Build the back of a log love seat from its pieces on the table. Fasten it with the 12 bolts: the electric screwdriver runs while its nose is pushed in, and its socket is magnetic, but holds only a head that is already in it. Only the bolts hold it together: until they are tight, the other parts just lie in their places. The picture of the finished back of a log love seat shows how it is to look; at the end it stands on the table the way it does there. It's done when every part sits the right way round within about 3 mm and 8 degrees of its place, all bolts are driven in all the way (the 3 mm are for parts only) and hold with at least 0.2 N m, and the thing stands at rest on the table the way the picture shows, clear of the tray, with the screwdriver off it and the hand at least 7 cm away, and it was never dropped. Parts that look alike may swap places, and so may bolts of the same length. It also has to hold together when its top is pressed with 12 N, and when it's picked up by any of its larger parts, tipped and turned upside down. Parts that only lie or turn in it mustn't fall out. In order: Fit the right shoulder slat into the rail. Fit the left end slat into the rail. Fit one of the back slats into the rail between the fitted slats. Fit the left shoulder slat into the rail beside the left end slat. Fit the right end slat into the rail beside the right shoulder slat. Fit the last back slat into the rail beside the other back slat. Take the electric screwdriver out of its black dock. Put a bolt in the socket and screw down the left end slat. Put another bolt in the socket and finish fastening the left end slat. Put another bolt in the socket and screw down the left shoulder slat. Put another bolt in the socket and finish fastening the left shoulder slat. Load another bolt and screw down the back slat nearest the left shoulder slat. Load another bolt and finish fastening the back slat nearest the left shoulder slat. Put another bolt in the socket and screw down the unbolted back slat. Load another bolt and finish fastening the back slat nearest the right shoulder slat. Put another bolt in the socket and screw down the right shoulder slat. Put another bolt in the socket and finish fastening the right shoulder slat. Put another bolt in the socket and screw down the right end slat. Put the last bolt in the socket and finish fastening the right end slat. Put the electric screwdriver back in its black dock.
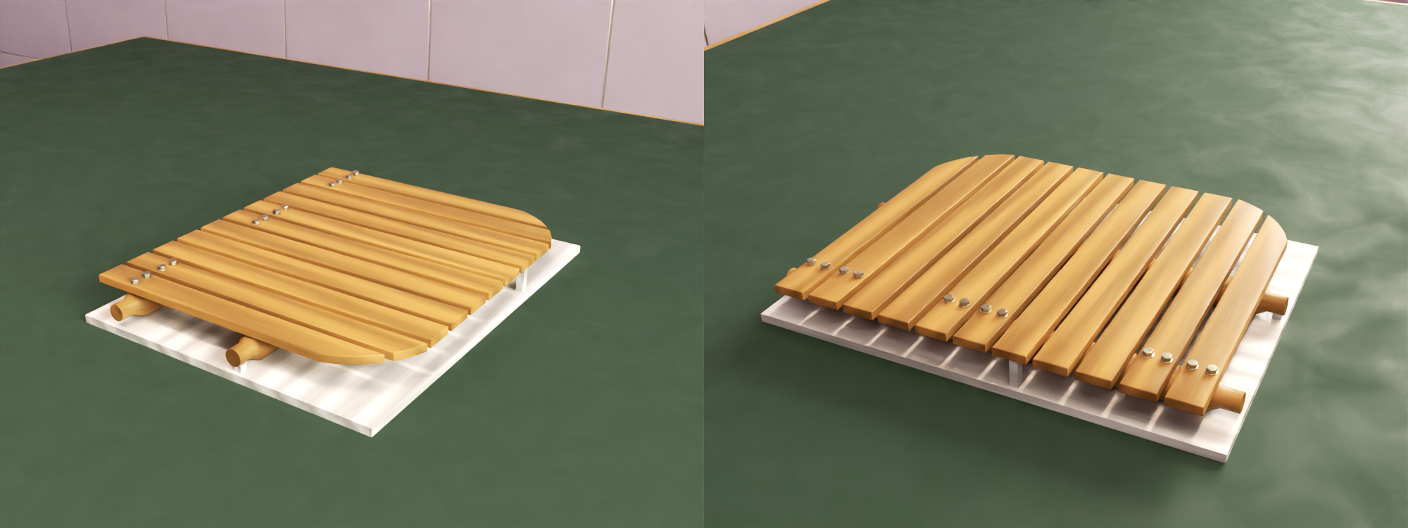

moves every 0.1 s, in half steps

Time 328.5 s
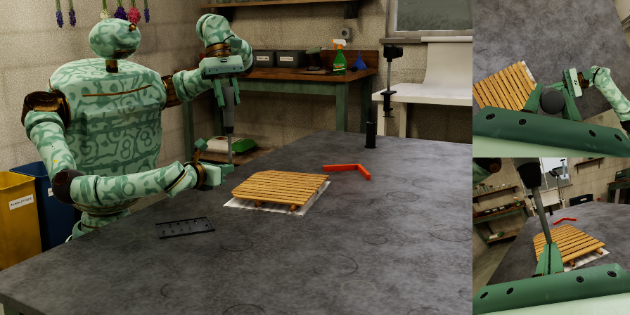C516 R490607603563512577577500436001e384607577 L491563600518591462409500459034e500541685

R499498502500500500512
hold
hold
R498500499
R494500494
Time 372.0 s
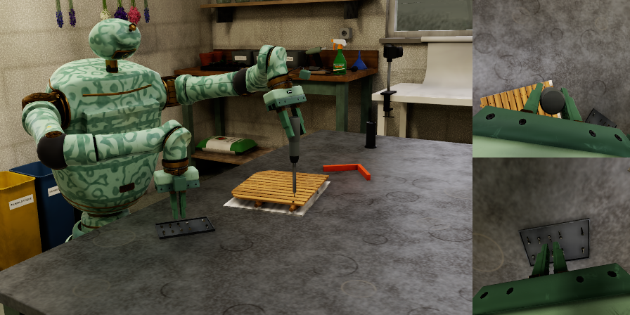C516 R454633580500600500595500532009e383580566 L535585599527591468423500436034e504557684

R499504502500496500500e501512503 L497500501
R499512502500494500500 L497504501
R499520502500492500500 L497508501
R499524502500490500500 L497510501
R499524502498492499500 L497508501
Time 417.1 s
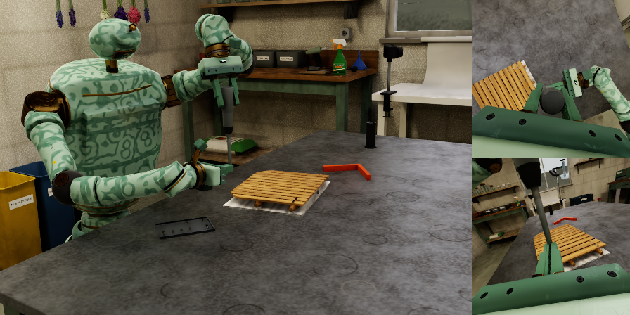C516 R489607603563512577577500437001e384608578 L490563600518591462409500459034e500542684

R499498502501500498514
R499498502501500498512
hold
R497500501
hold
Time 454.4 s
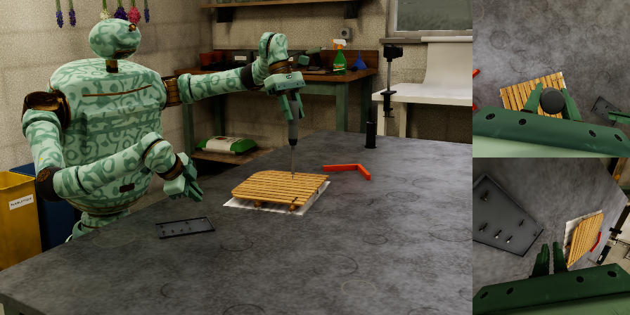C516 R467622586542576549503445583009e377603571 L539579618525591467421500439034e510555701

R472520480438428479500e511496501 L553544523501492498500
R471518481442424481500 L529528514
R471518481444422485500 L510512506
R471516481449420489500
R470516483451416493500
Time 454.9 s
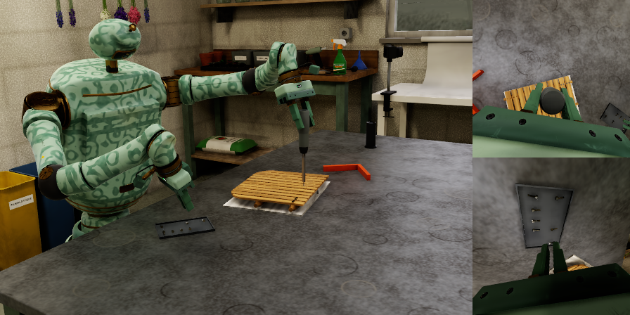C516 R460627581525592530438492578009e378602571 L545584621527591468423500436034e512560704

R471518481455414498500
R470518481459414500500e510500506
R471516479461412503500
R470514481464414507500
R473512482469420510500
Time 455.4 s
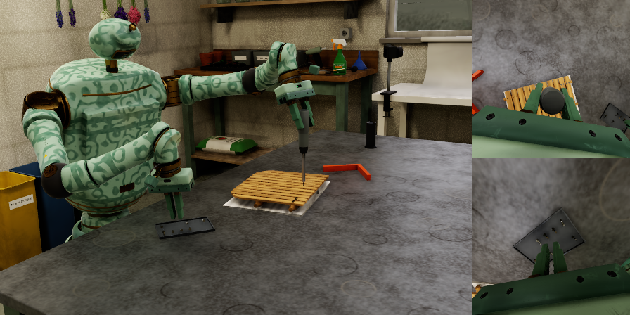C516 R453631576508599509401507510009e380601572 L544584621527591468423500437034e512559704

R476510486478432510500e501488494
R482506492486452508500
R489502496492474507500e498486492 L499496502
R494500499496488502500
hold
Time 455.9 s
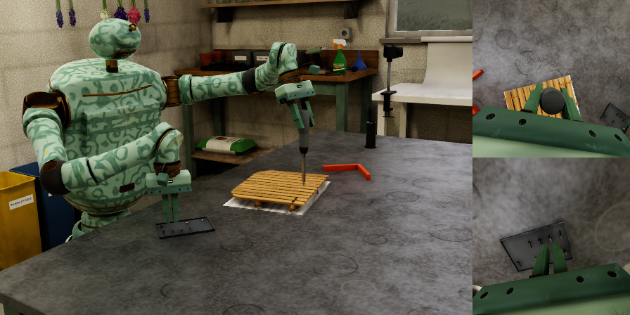C516 R449633574500600500402500479009e380599570 L545584621527591468423500437034e512560703

R499498502500500500500
hold
hold
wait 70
R498500499
R497506501 L497500501
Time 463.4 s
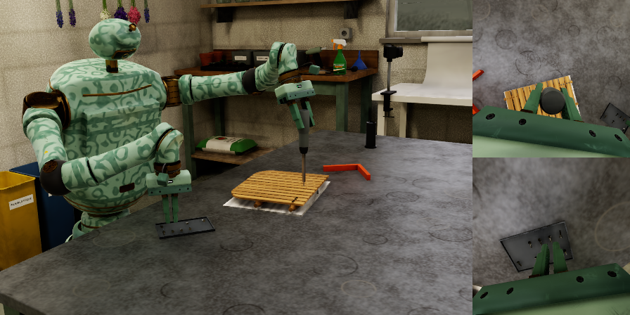C516 R449633573500600500402500479009e380599570 L545584621527591468423500437034e512560703

R499512502500498500500 L497504501
R499518502500496500500 L497510501498500499500
R499524502500494500500 L498512503
R499522502 L498510503
R499516502 L497506501
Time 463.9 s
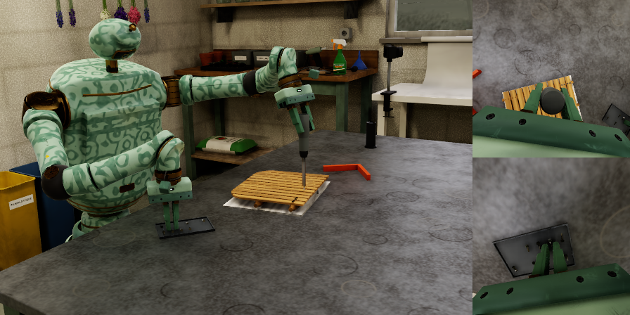C516 R450638574500600501403500476009e380603572 L545588621527590467423500436034e512562705

R499510502 L497504498
R497506501498500499491 L497502498
L497502501
L499502502
L500502500
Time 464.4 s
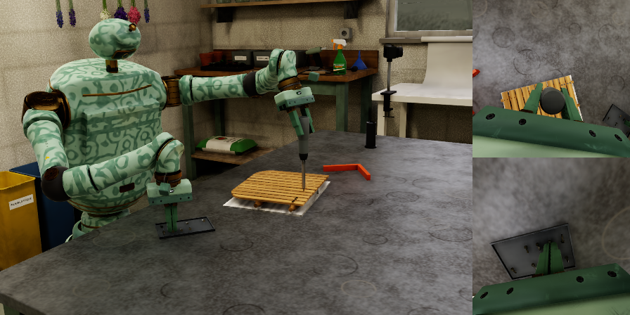C516 R449639574501600500403501476001e380604573 L544589620527591467423500437034e512562705

L500502500
L497502501
L499502502
hold
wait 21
R500498500
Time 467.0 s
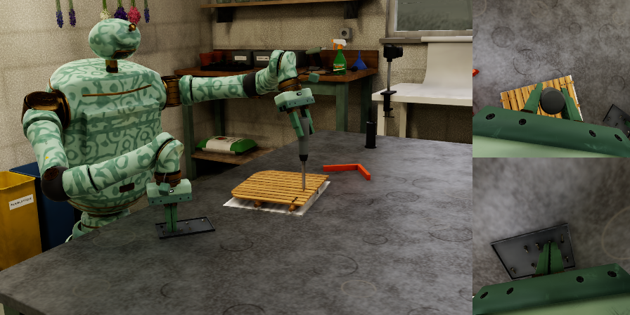C516 R449639574501600500403501476001e380604573 L544590620527590467423500437034e512563705

R501490498 L499500502
R503476499
R502458501501504498500 L501500503
R503446502504510498500
R509452505509524496500 L499500502
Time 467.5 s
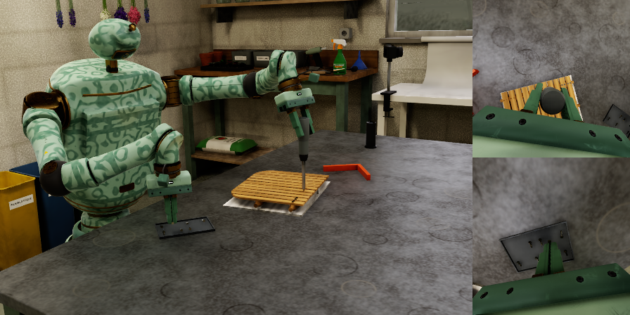C516 R450634574501600500403501478001e380598570 L544590620527590467423500437034e512563705

R515468513514542492500 L498500499
R521482519521564491500 L498500499
R527488522528578491500e497506501
R530490524534586492500
R531492527538588494500
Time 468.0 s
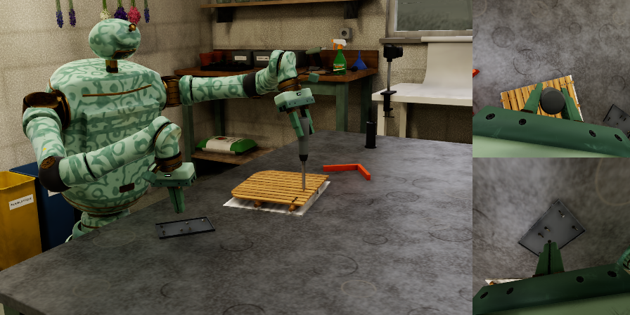C516 R456627578514598517407507537001e380596569 L544590620527590467423500437034e512563705

R531490527539586499500
R531488527542584503500
R529486526547582506500
R530488524550580510500e493516505
R530488524554578514500
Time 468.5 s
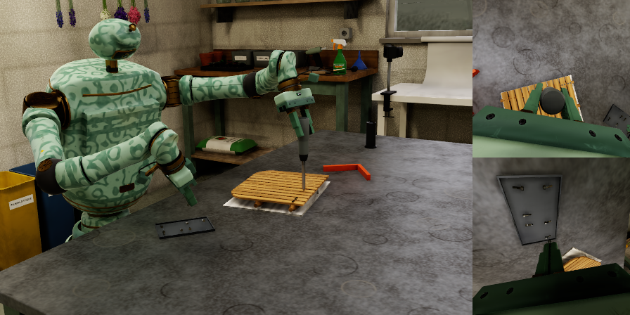C516 R464624585531588537458477588001e378598569 L544590620527590467423500437034e512563705

R529490526555574517500
R528488523558572519500
R528488523561570523500
R529486521563566527500
R528486523565562528500
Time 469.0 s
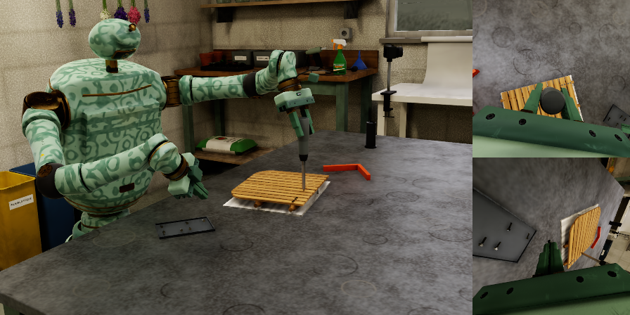C516 R472621590545570555523431569001e378601570 L544590620527590467423500437034e512563705

R530486524567558531500
R530486524572554536500
R531486522573550537500
R529486521572546539500
R528486520574540540500
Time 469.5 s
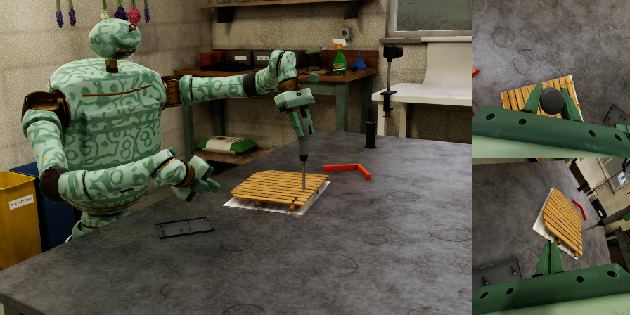C516 R480618596556547568566425498001e379604573 L544590620527590467423500437034e512563705

R528484520576536541500
R528484523578532544500
R527486522577526546500
R523488520571520540500
R521488516559514534500
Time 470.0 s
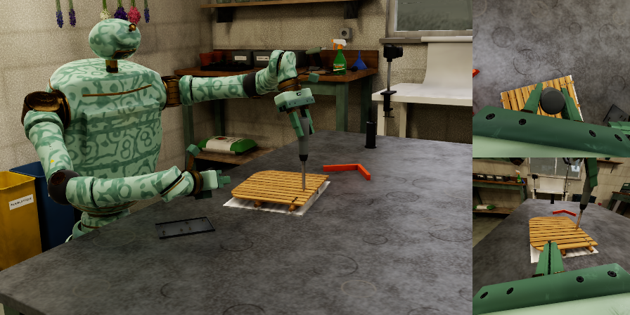C516 R487615601562523575578471445001e382608577 L544590620527590467423500437034e512563705

R515490511542508524500e512518519
R508494507526504515500
Re504512514
hold
hold
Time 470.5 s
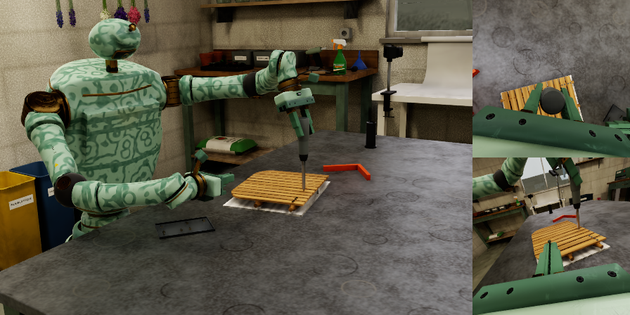C516 R489613603563511577577500436001e385611580 L544590620527590467423500437034e512563705

hold
hold
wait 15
L499500502
hold
L500500504
